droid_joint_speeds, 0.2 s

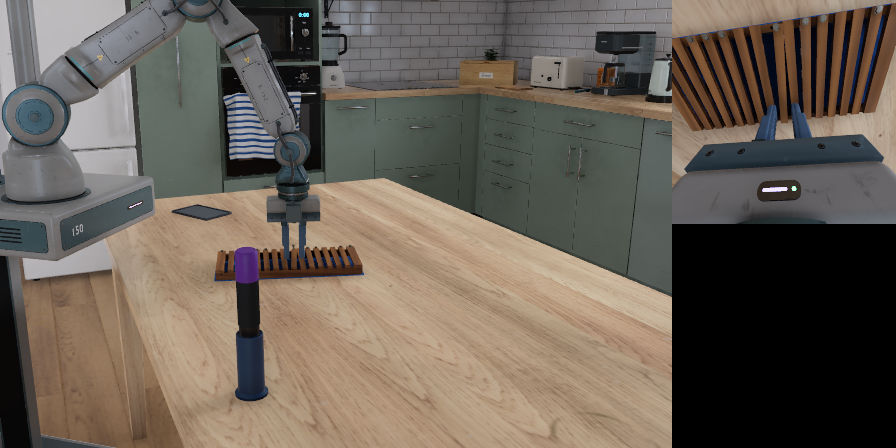R joints -33 49 -9 107 16 24 82, 496 216 48, 0 0 -100, 93 36 0, 21. Torso joints 565. Base. Camera 991 -1156 513, -27 93 -27, 96 28 0

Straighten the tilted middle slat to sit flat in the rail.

[-0.06, 0.00, -0.02, -0.01, 0.02, 0.02, 0.08, 0.81, 0.000, 0.000, 0.000, 0.00]
